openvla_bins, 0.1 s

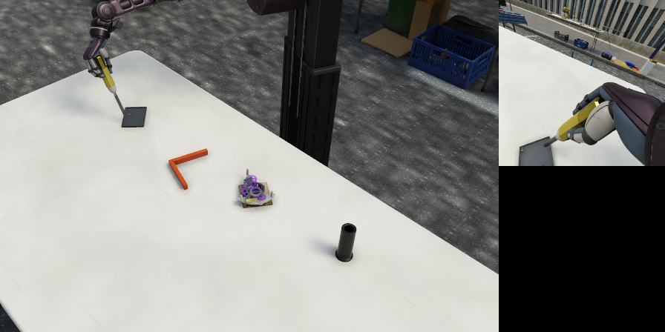R -483 -305 1806, 30 87 39, -66 48 -57, 21, tips 12 13 104, 20 45 105, 4 47 105, -8 36 47, -18 35 42. Base. Camera 1164, 1 -75 -66

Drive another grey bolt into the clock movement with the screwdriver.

129 129 124 129 113 126 18 128 128 128 128 128 128 128 128 128 128 128 128 128 128 128 128 128 128
